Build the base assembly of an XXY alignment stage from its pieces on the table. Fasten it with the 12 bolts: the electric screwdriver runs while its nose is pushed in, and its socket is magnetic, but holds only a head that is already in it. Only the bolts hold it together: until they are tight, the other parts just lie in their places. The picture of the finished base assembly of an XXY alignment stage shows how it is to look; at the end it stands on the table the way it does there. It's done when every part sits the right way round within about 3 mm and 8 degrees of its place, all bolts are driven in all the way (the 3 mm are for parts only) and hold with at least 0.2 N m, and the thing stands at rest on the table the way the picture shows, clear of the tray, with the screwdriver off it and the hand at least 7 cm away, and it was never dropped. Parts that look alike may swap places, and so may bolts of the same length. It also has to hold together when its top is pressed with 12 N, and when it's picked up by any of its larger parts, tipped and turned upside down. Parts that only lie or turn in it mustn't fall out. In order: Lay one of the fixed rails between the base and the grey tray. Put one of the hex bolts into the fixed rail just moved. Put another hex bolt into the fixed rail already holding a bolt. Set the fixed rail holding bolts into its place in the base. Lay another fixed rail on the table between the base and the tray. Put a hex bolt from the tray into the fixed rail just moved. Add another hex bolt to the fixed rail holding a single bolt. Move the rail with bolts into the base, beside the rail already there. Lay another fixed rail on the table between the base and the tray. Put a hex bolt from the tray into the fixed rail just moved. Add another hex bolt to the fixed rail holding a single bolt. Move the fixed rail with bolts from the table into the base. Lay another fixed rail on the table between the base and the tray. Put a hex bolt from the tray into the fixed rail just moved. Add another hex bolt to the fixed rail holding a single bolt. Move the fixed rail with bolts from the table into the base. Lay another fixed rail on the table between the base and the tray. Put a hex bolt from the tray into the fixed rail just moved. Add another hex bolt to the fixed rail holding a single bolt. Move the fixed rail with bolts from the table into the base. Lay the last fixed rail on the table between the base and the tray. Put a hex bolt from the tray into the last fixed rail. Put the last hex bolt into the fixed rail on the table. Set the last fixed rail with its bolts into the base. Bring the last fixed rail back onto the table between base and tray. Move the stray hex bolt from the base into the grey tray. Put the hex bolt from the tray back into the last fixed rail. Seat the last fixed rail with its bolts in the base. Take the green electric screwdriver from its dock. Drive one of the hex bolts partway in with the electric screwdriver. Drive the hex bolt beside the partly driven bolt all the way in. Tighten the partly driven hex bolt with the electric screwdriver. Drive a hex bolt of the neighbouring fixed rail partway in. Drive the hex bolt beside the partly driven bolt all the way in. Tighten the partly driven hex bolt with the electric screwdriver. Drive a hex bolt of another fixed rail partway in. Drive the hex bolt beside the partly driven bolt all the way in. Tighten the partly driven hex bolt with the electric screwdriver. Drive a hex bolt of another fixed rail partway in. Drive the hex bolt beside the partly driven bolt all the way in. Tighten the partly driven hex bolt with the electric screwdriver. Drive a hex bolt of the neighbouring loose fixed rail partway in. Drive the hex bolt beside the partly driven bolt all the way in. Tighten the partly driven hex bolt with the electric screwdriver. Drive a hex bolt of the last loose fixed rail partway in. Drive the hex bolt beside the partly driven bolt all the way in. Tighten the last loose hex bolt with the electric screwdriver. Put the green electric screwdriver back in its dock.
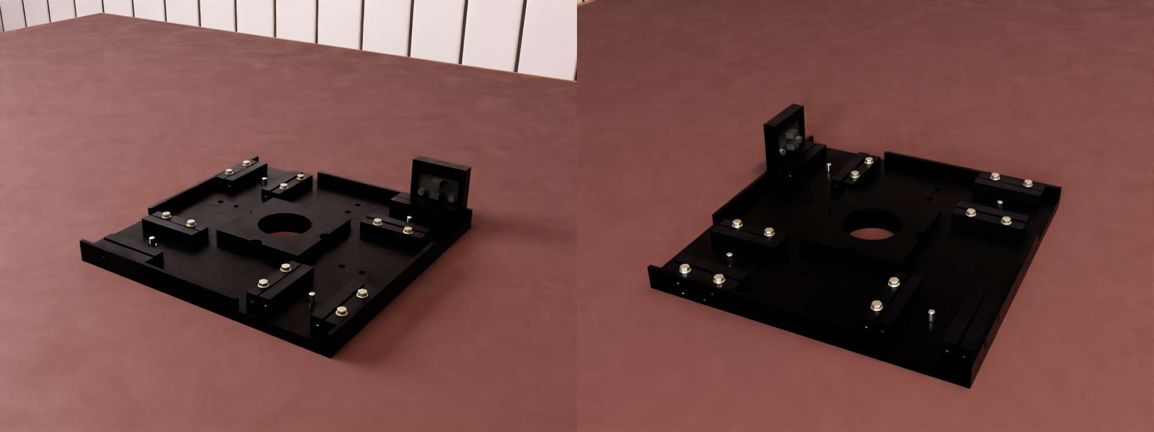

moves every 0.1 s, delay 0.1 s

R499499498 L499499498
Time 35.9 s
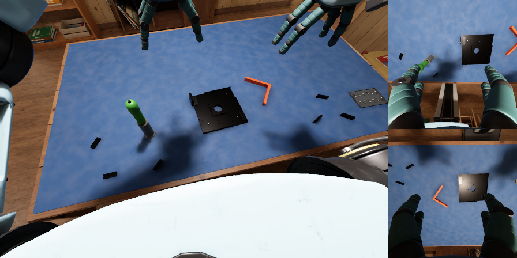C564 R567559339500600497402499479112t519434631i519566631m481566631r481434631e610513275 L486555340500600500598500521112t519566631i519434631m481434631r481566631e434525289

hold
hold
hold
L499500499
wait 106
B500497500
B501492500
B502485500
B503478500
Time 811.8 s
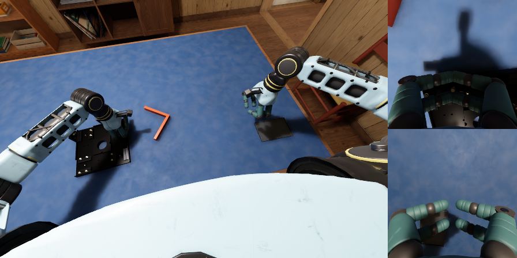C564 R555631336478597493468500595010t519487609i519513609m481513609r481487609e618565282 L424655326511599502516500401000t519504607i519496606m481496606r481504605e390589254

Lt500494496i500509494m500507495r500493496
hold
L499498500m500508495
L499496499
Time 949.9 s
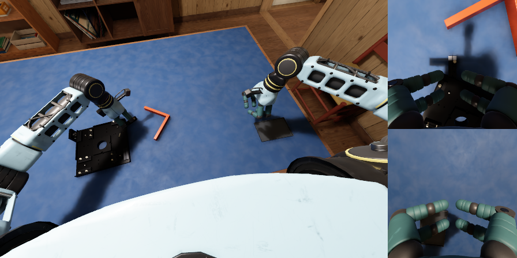C564 R555631336478597493468500595010t519487609i519513609m481513609r481487609e618566282 L426646335509599508567500425025t519521609i519480610m481479610r481521609e392588259

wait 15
L502501500
L504504502
L509508507
L514512511
L516515513e516504517
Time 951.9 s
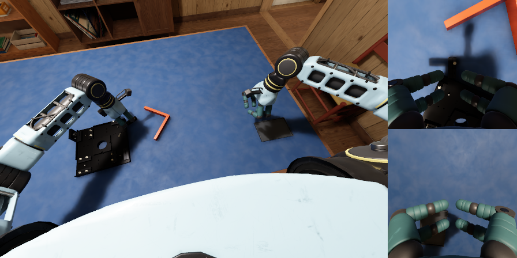C564 R555631336478597493468500595010t519487609i519513609m481513609r481487609e618566282 L427648337509599508567500425025t519521609i519480610m481479610r481521609e394589261

L516517513500500500500
L512516510
L507515506
L503513503
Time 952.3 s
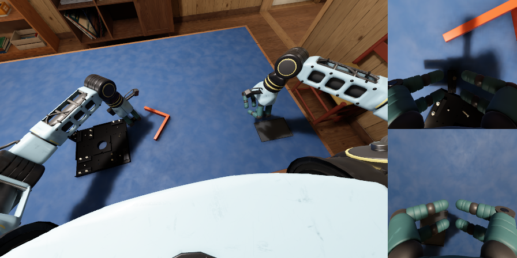C564 R555631336478597493468500595010t519487609i519513609m481513609r481487609e618566282 L432653341509599507567500425025t519521609i519480610m481479610r481521609e399591265

L501511500
L500508499
L500505499
hold
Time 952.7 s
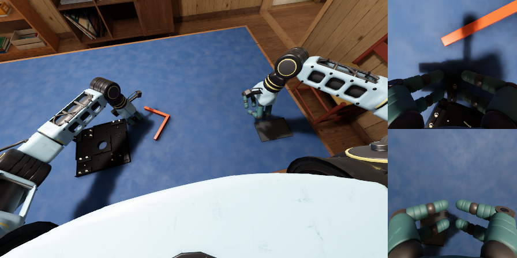C564 R555631336478597493468500595010t519487609i519513609m481513609r481487609e618566282 L432657341509599508567500425025t519521609i519480610m481479610r481521609e400592266

hold
hold
Lt500495500i500506500m500505500r500495500
hold
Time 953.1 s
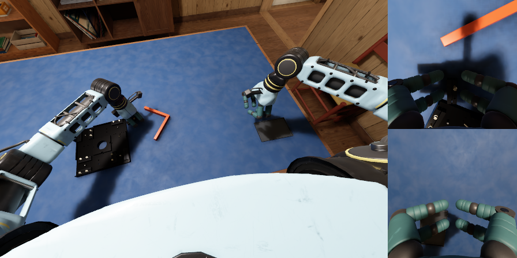C564 R555631336478597493468500595010t519487609i519513609m481513609r481487609e618566282 L432657341509599508567500425024t519520609i519480610m481480610r481520609e400592266

Lt500495500m500505500r500495500
Lt500495500i500506500m500505500r500495500
Lt500495500i500505500m500505500r500495500
Lt500495500i500506500m500505500r500495500
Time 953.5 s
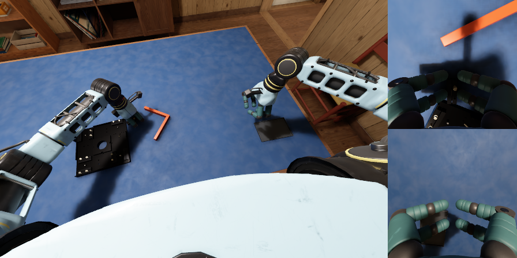C564 R555631336478597493468500595010t519487609i519513609m481513609r481487609e618566282 L432657341509599508567500425010t519513609i519488610m481486610r481514609e400592266

Lt500495500i500506500m500501500r500495500
Lt500495500i500505500r500501500
Lt500495500i500505499r500501500
Lt500500499i500501499m500502499r500499500
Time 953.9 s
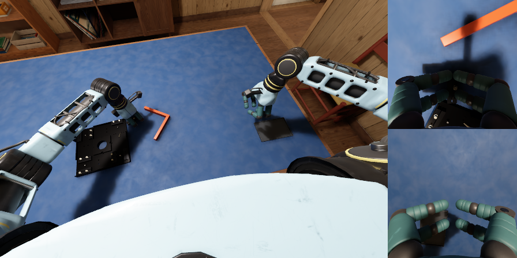C564 R555631336478597493468500595010t519487609i519513609m481513609r481487609e618566283 L432657342509599508567500425000t519507609i519493610m481487610r481512609e400592266

Lt500499498i500504497m500505497r500495498
Li500503497m500505497
Li500504497m500505497r500495497
Lt500498499m500506497r500494497
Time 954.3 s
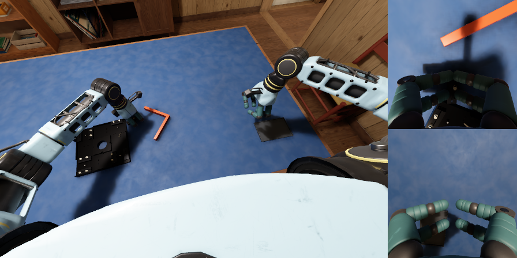C564 R555631336478597493468500595010t519487609i519513609m481513609r481487609e618566282 L432657342509599508567500425000t519508608i519495608m481488609r481511609e400592266

Lt500497498i500504497
Li500504497m500507496r500493496
Lt500497498i500505496m500508495r500492495
Lt500497498
Lt500496498i500506496m500509495r500491495
Li500506495m500509494r500491494
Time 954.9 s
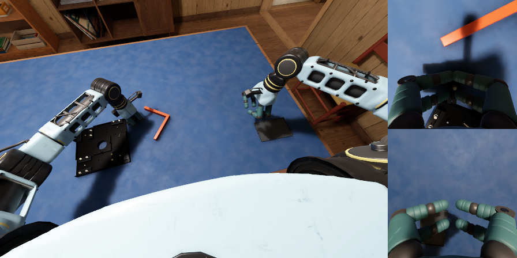C564 R555631336478597493468500595010t519487609i519513609m481513609r481487609e618566282 L432657342509599508567500425000t519506608i519495608m481488609r481511609e400592266

Lt500496497i500507494m500510493r500490493
Lt500496497m500511493r500489493
Li500508494m500511492r500489492
Lt500495497i500508494m500512492r500488492
Lt500495496i500509493m500512491r500488491
L499499499m500513491
L499497499
L499494499
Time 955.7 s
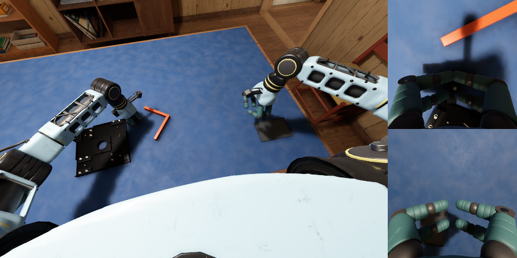C564 R555631336478597493468500595010t519487609i519513609m481513609r481487609e618566283 L432657342509599508567500425000t519506607i519496607m481488609r481511609e400592266

L500489500
L500485500
L500483500
L499484499
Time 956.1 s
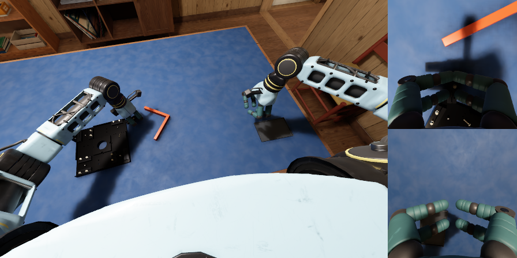C564 R555631336478597493468500595010t519487609i519513609m481513609r481487609e618566282 L432654342509599508567500425000t519506607i519496607m481488610r481511609e399591266

L499487499
L499490499
hold
L500496499
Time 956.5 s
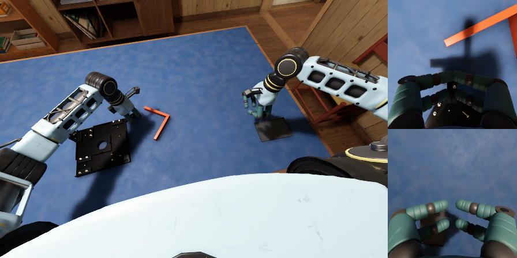C564 R555631336478597493468500595010t519487609i519513609m481513609r481487609e618566282 L432650342509599508567500425000t519506607i519496607m481488610r481511609e398590266

hold
hold
hold
hold
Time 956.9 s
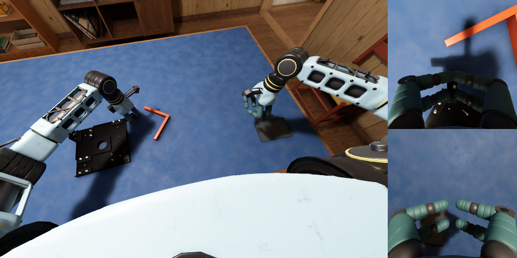C564 R555631336478597493468500595010t519487609i519513609m481513609r481487609e618566282 L432650342509599508567500425000t519506607i519496607m481488610r481511609e398590266

hold
hold
hold
hold
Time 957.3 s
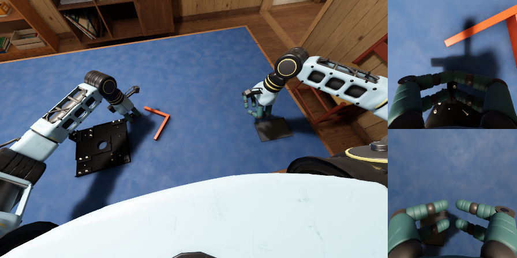C564 R555631336478597493468500595010t519487609i519513609m481513609r481487609e618566282 L432650342509599508567500425000t519506607i519496607m481488610r481511609e398590266

hold
hold
hold
hold
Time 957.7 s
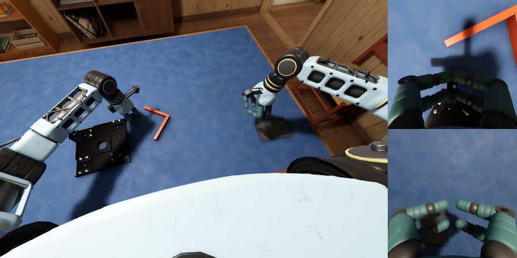C564 R555631336478597493468500595010t519487609i519513609m481513609r481487609e618566282 L432650342509599508567500425000t519506607i519496607m481488610r481511609e398590266

hold
hold
hold
hold
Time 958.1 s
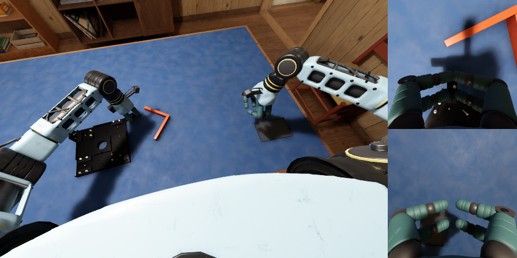C564 R555631336478597493468500595010t519487609i519513609m481513609r481487609e618566282 L432650342509599508567500425000t519506607i519496607m481488610r481511609e398590266

hold
hold
hold
hold
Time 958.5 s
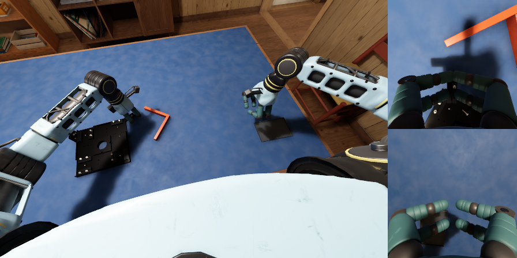C564 R555631336478597493468500595010t519487609i519513609m481513609r481487609e618566282 L432650342509599508567500425000t519506607i519496607m481488610r481511609e398590266

hold
hold
hold
hold
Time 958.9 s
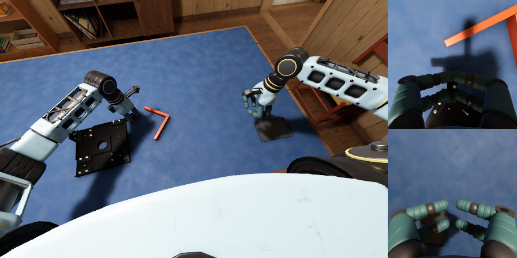C564 R555631336478597493468500595010t519487609i519513609m481513609r481487609e618566282 L432650342509599508567500425000t519506607i519496607m481488610r481511609e398590266

hold
hold
hold
hold
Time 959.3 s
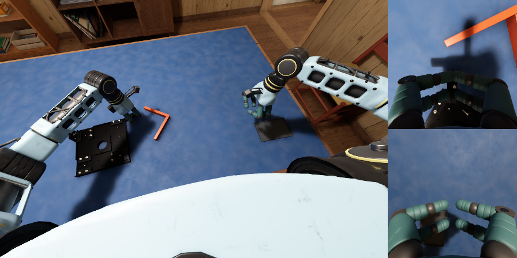C564 R555631336478597493468500595010t519487609i519513609m481513609r481487609e618566282 L432650342509599508567500425000t519506607i519496607m481488610r481511609e398590266

hold
hold
hold
hold
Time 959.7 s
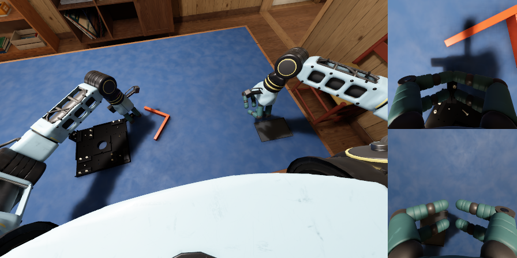C564 R555631336478597493468500595010t519487609i519513609m481513609r481487609e618566282 L432650342509599508567500425000t519506607i519496607m481488610r481511609e398590266

hold
hold
hold
hold
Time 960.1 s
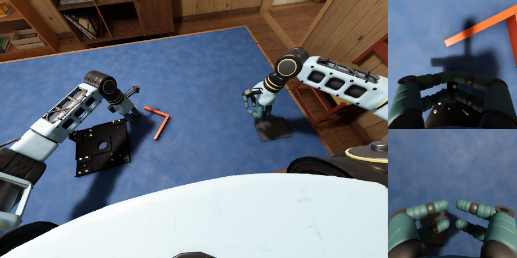C564 R555631336478597493468500595010t519487609i519513609m481513609r481487609e618566282 L432650342509599508567500425000t519506607i519496607m481488610r481511609e398590266

hold
hold
hold
hold
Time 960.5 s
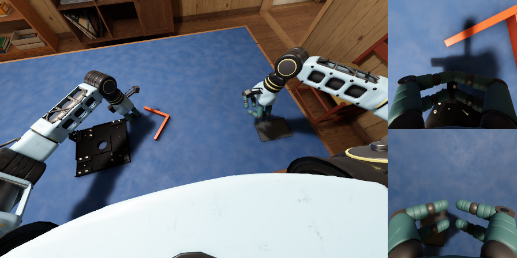C564 R555631336478597493468500595010t519487609i519513609m481513609r481487609e618566282 L432650342509599508567500425000t519506607i519496607m481488610r481511609e398590266

hold
hold
hold
hold
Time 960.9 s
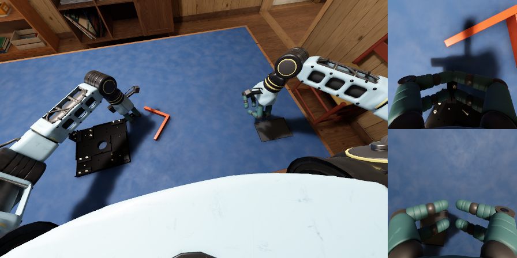C564 R555631336478597493468500595010t519487609i519513609m481513609r481487609e618566282 L432650342509599508567500425000t519506607i519496607m481488610r481511609e398590266

L501498498500501500500
L502496498500503500500
L504493497500507500500
L506489497500511500500
